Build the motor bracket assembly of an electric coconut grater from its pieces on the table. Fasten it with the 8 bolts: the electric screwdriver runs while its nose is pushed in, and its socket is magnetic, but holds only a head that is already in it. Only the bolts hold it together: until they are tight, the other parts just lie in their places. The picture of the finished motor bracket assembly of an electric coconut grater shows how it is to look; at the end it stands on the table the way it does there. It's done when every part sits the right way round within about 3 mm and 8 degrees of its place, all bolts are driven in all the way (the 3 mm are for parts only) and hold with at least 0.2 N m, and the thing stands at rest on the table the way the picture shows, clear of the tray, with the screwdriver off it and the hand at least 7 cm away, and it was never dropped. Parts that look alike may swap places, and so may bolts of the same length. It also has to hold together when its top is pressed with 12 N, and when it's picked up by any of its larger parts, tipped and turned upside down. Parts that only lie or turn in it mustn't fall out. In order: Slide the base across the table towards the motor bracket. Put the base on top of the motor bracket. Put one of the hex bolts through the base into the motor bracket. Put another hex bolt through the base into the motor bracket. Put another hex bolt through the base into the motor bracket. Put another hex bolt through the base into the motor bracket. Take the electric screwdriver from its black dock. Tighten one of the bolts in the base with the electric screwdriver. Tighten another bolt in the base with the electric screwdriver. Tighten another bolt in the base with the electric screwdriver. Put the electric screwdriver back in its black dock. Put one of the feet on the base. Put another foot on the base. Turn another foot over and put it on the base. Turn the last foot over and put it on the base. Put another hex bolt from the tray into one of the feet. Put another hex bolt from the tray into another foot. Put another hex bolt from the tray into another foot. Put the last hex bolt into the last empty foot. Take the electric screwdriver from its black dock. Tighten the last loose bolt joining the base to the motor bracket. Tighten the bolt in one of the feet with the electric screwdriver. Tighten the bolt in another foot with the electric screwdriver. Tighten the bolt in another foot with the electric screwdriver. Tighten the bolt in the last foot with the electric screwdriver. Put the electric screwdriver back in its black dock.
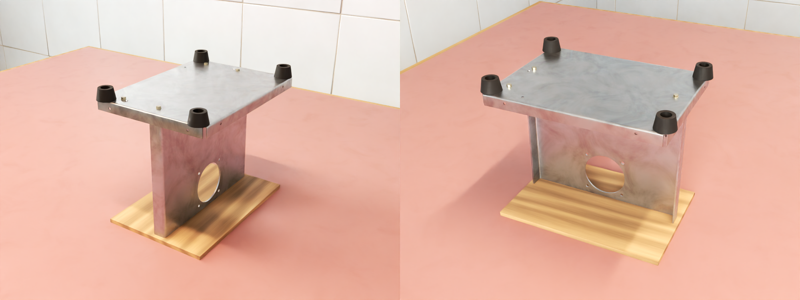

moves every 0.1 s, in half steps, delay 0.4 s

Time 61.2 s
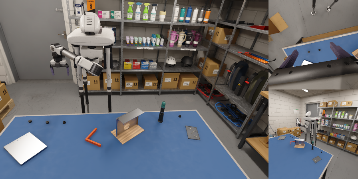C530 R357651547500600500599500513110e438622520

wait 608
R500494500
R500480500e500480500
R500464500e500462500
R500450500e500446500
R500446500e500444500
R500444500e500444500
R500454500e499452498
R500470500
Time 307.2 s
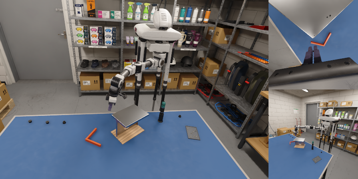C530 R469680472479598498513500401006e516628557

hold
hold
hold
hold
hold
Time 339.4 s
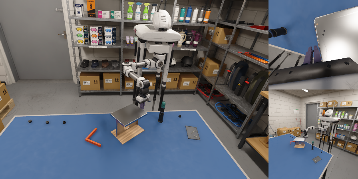C530 R533695499501600500425501434006e495639582

hold
R496502497
hold
R499502498
R499500498
R497500499
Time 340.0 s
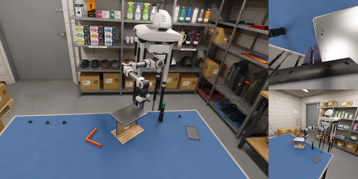C530 R532695499501600500425501434006e495639582

R497500499
R497502499
R496500497
hold
hold
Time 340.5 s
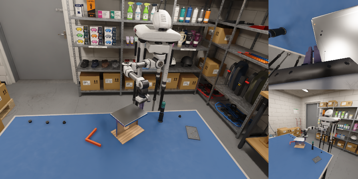C530 R531695498501600500425501434006e495639582

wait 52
R500498500
R504490503
R506478504
R506462504500496500500
R504456498502488499500
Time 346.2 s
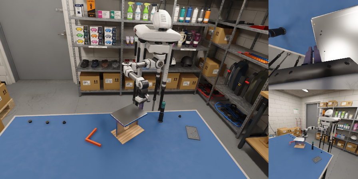C530 R531695498501600500425501434006e495639582

R500466487502474499500
R495482469500458500500
R491490451500446500500
R487490433498436501500
R483492420498430501500
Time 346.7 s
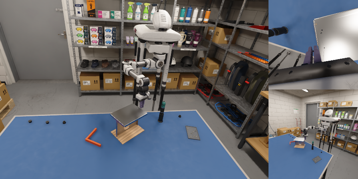C530 R532688498501600500429501430006e496635581

R479494413498424501500
R478494409498424501500
R478494406498424501500
R477496407499424503500
R479498413499426503500
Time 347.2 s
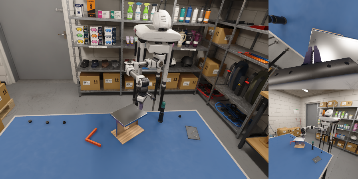C530 R529685483501600501473501404006e505633568

R482502424499432503500
R488504442498442501500
R492506460498454501500
R494506474498464501500
R495506485499476503500
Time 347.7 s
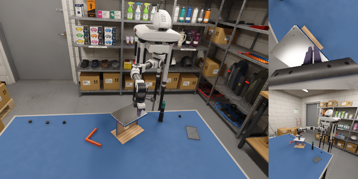C530 R523684461500600501537501407006e526632550

R497504493499486503500
hold
hold
hold
hold
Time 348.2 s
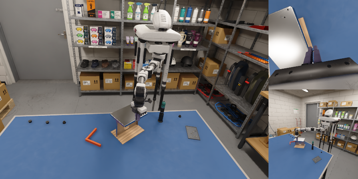C530 R522685453499600500565501424006e541632542

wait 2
R498506501
R498516501501500497500
R497526504
R499532503
R495528504500498500500
R499520503
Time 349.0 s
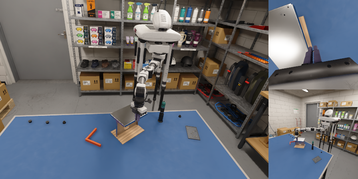C530 R522686453499600500566501425006e541633542

R497510504
R498504505
R495500504
R497500504
hold
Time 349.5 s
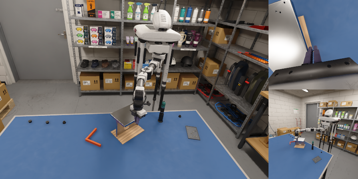C530 R521692454500600500567500425006e537636543

R499500503
R499500503
R496502502
hold
R498502501
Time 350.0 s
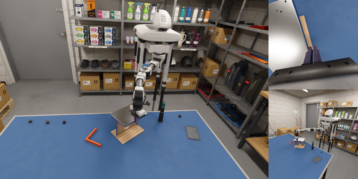C530 R521693455500600500567500425006e535636544

hold
hold
hold
R499500503
hold
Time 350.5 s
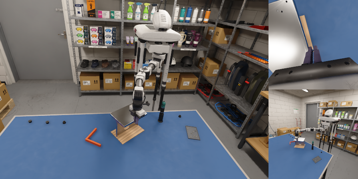C530 R520693455500600500567500425006e534636545

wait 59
R502498499
R503490496
R506474493499502498500
R506456493496504497500
R508454498493510494500
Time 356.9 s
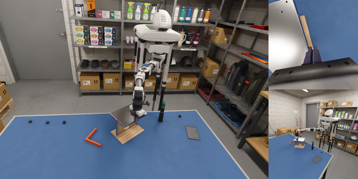C530 R520693455500600500567500425006e534636545

R506468508486522489500
R510486517480534481500
R514494531476544472500
R521494541472550463500
R521494550471554456500
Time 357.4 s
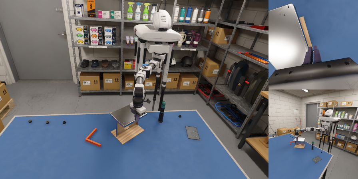C530 R522685455503600497563496422006e529633548

R520492557473554451500e405574623
R519492560475554446500
R517492560477552442500
R514494564482548438500
R515492566483544435500
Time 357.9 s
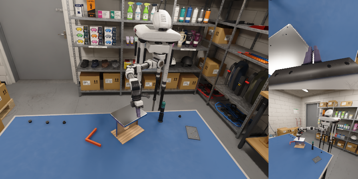C530 R525683464522593470522465409006e500643574

R513494567486542432500
R512494565488538431500
R507496563489532430500
R505498557490526432500
R501500550494520435500e553602572
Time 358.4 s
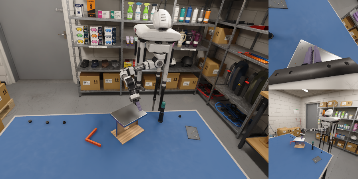C530 R529681480545567441463454419006e492668604

R502502539495514443500
R501504526496510453500
R499504516497506464500
R498504510498504477500
R498504505499502487500
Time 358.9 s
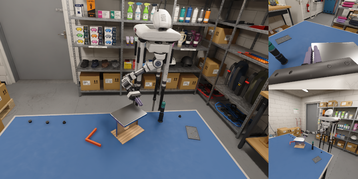C530 R530681494557531424425483436006e503694625

hold
hold
hold
R500500500
hold
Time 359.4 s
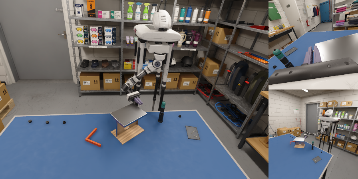C530 R530682497559515421420500440006e511702628

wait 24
R494502496
R486504489
R477506484
R475510481
R477512484
R485512487
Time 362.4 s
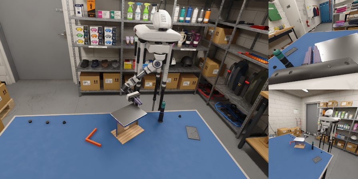C530 R529682497559516421420500440006e510701628

hold
R498502496
R500500500
hold
hold
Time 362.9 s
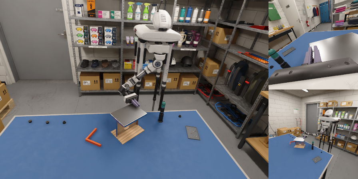C530 R524684493559515421420500440006e509700624

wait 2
R500502500
hold
R500504500
hold
R500504500
hold
R500504500
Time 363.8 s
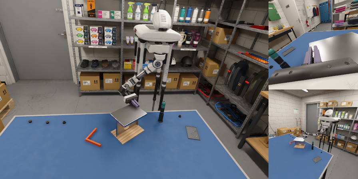C530 R524685493559515421420500440006e509700625

hold
R500504500
hold
R500504500
hold
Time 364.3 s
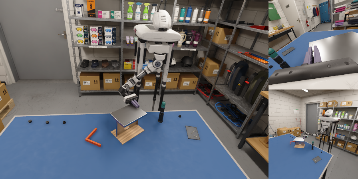C530 R524686493559515421420500440006e510701625

R500504500
hold
R500504500
R500504500
hold
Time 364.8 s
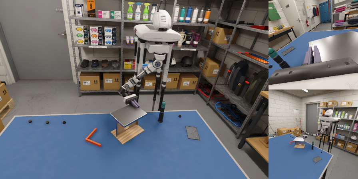C530 R524686493559515421420500440006e510701625

R500504500502500499500
hold
hold
hold
hold
hold
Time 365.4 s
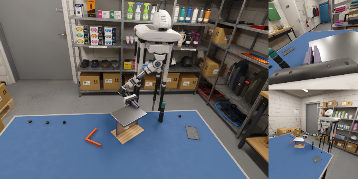C530 R524687493559515421420500440006e510701625

hold
Re509508496
hold
hold
R500504500501500502514
R500504500501500502507
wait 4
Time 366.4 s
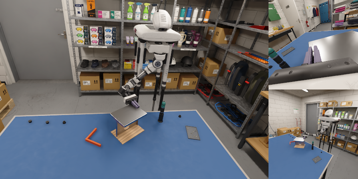C530 R524687493559515421420500440006e512703624

hold
hold
hold
hold
hold
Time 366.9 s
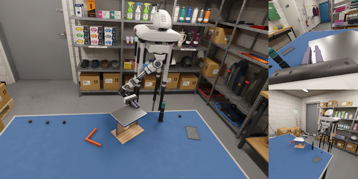C530 R524687493559515421420500440013e512703624

hold
hold
hold
hold
hold
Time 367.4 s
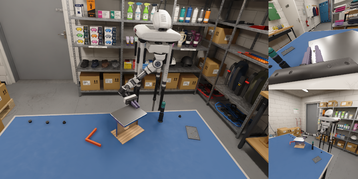C530 R524687493559516421420500440013e512702624

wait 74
R499494503
R496486506
R493472508
R494458507
R498456505
R502464504
R502478504
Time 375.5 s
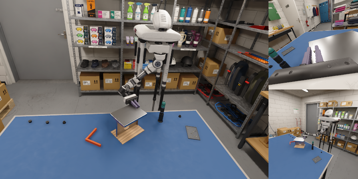C530 R524685494559516421420500440013e511702625

hold
hold
hold
hold
hold
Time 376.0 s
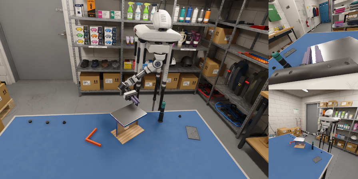C530 R524677495559516421420500440013e508698625

hold
B502497500
B505492500
B510485500
B514479499
B518473499
B521467499
B524463499
